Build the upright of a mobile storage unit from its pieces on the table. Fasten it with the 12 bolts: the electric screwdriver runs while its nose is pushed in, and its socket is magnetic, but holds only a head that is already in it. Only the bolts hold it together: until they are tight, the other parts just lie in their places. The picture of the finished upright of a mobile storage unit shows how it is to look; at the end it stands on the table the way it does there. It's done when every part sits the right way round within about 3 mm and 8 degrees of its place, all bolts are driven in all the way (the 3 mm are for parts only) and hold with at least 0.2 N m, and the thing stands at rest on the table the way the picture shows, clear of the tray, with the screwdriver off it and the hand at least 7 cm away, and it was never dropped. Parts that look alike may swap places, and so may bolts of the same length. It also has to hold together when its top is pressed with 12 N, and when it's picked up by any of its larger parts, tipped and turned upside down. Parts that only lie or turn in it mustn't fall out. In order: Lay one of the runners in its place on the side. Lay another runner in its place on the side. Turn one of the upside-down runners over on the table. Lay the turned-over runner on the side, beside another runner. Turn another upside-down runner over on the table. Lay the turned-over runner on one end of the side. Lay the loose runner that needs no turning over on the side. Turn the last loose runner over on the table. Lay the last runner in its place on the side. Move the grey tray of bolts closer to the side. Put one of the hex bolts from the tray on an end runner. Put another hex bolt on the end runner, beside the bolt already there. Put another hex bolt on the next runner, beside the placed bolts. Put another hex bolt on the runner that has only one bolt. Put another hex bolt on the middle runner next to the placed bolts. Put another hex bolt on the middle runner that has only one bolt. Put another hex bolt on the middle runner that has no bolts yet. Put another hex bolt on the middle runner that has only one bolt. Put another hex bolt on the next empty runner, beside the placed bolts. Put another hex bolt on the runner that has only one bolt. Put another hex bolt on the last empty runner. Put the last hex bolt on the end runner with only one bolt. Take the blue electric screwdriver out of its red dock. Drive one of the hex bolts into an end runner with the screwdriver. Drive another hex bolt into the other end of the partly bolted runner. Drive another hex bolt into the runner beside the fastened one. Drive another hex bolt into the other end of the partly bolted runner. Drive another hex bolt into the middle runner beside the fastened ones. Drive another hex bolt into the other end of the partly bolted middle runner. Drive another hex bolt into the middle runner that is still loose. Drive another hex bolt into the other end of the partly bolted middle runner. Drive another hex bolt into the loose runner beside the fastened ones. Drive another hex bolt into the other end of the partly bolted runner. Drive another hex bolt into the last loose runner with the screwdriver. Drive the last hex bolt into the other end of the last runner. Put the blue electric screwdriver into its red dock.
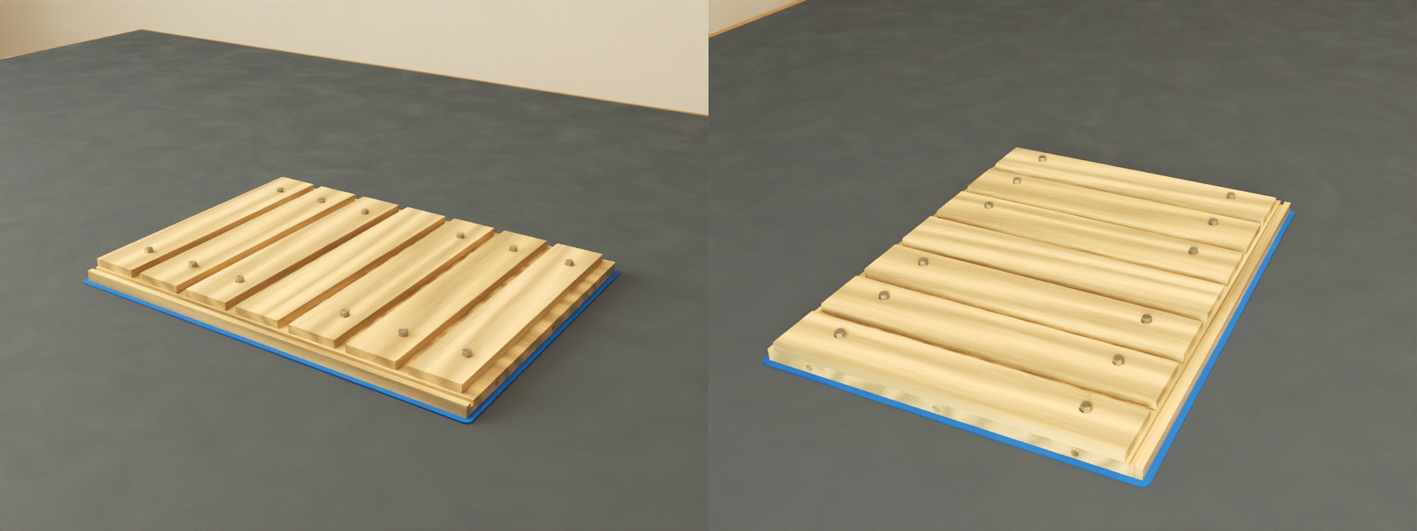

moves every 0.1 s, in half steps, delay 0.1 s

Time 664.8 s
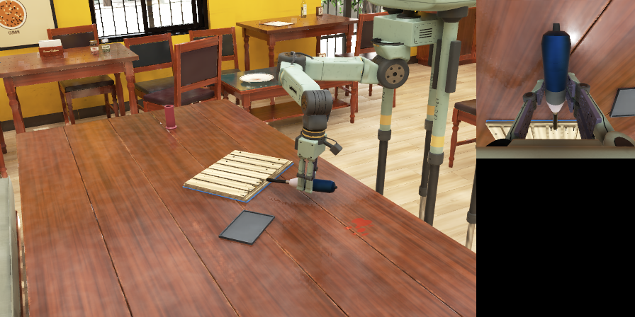C523 R545660574491599505448499415037e541594660

hold
R500498500500498500500
hold
hold
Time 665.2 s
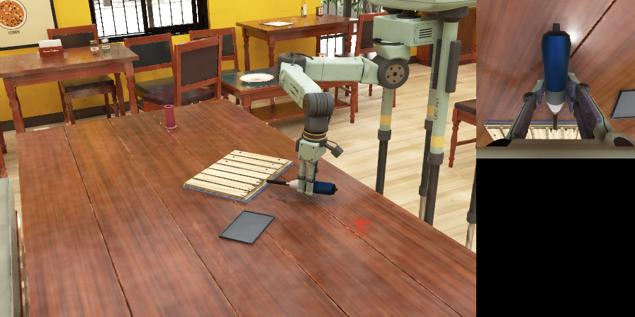C523 R545660573491599505448499414037e541594660

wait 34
R500498502
R499500506
R499500513
R498502519
R496502519
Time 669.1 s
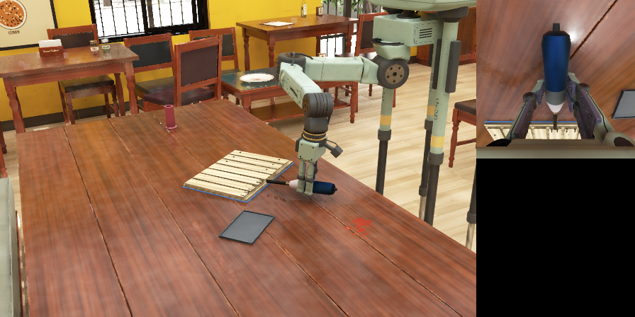C523 R545661575491599505448499414037e540594663

R495504513
R494502510
R494500508
R493498506
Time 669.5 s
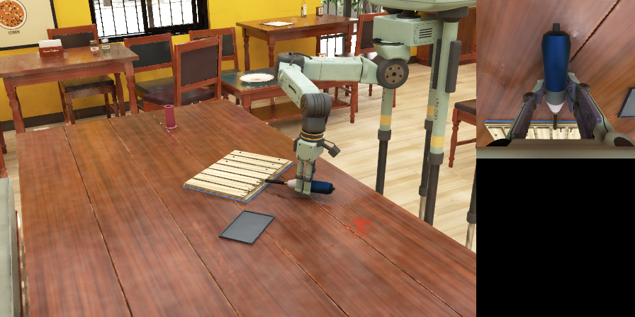C523 R543662578491599505448499414037e540595665

R493498504
hold
hold
R498496500
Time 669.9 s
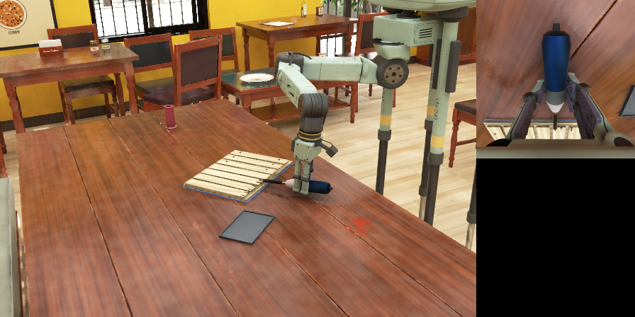C523 R542662579491600505448499414037e540595666

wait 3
R498498500
R496498499
R496500501
R499500504
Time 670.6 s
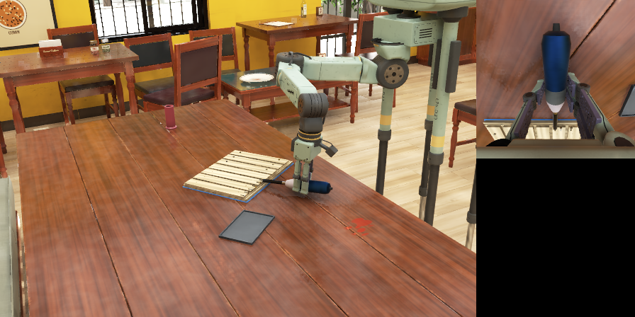C523 R542662579491600505448500414037e540595666

R499500504
R496500501
R496502501
R497502505
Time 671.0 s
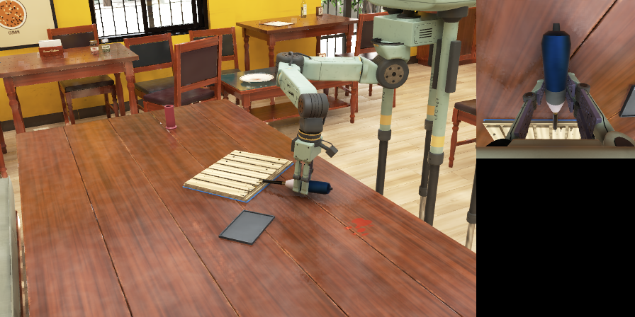C523 R542662579491599505448499414037e540595666

R497500505
R494500501500502500500
hold
R495500503
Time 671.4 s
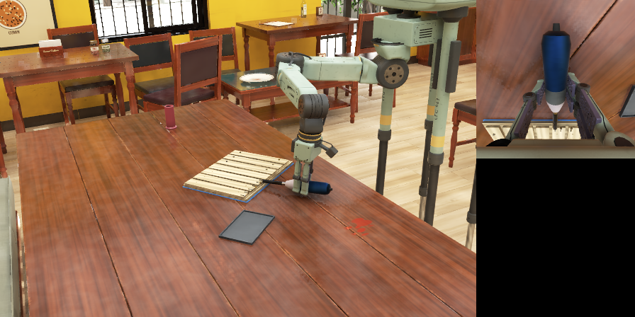C523 R542662579491599505448499414037e540595666

R493500506
R491500506
hold
R491500506
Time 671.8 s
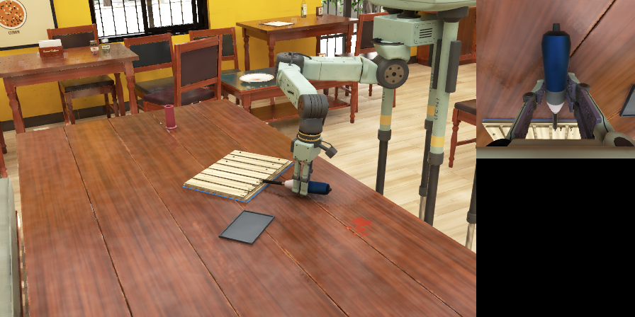C523 R542663579491599505448499414037e540595666

hold
hold
hold
R495502503
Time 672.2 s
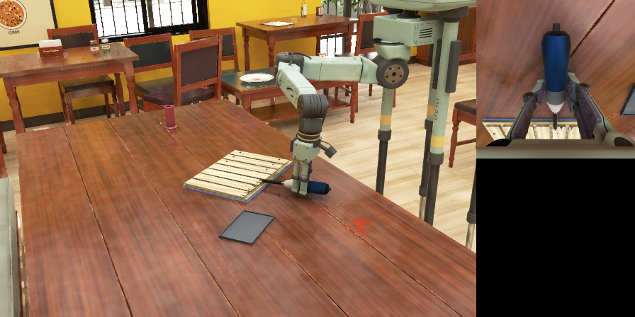C523 R541663579490599505448499415037e540595666

hold
hold
hold
R495500503
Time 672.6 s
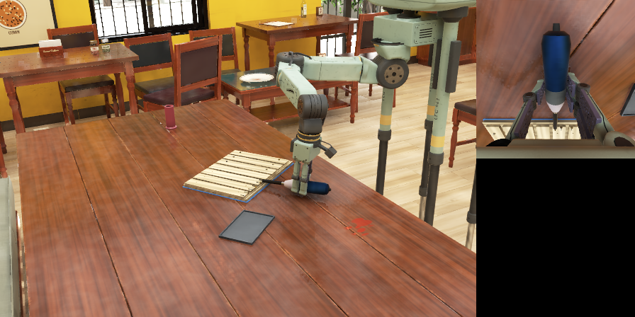C523 R541663579490599505448499414037e540595666

R497498503
R498496500
R500486498497500497500
R501472496496502493500
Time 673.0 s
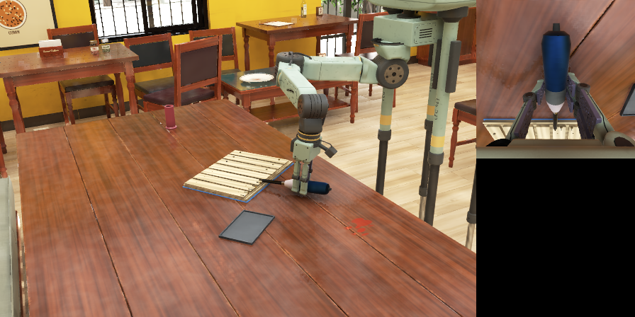C523 R542662579491599505448499415037e540595666

R497450497490504484500
R491432498484506475500
R478426501478508466500
R464426504472510459500
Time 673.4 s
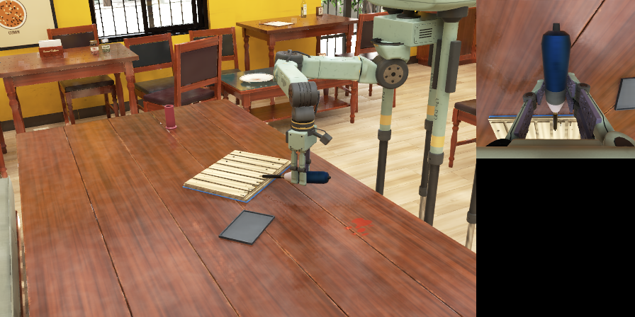C523 R540651578506600496445500416037e539595673

R457432510467512456500
R452438513466514457500
R448446516466514457500
R443450521464512457500
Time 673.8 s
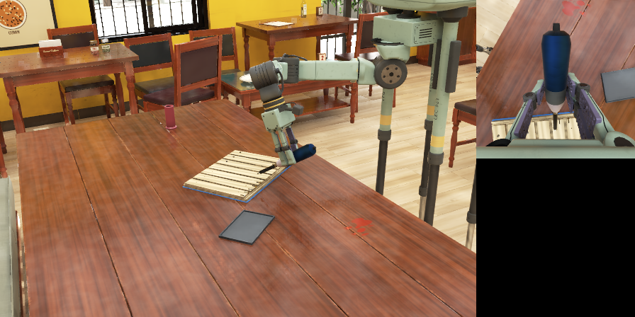C523 R530637581536588470437499422037e538604683

R445458527462512459500
R444462533462514459500
R449474536465512463500
R457488534470510468500
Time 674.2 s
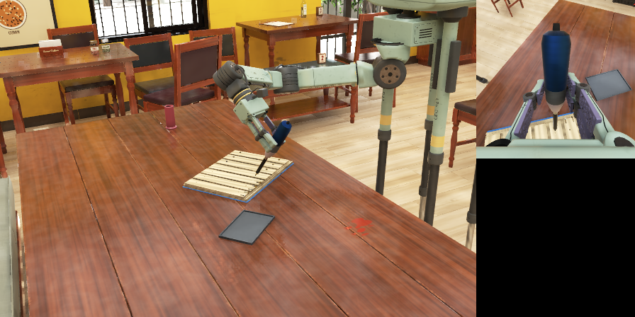C523 R518628587556562444430499429037e539616689

R473498525479506478500
R485502516489502488500
R495502505
R498500502500500498500
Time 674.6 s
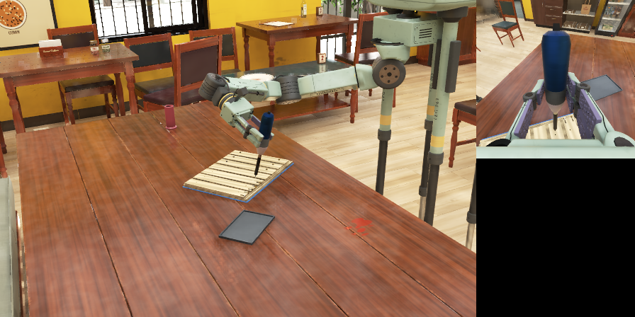C523 R513628592561545435427500431037e540621691

hold
R500498500
hold
hold
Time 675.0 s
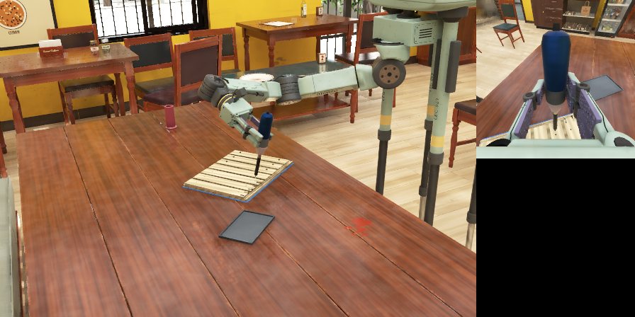C523 R512628592561545435427500431037e540622691

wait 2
R500498502498500500500
hold
R500498500
hold
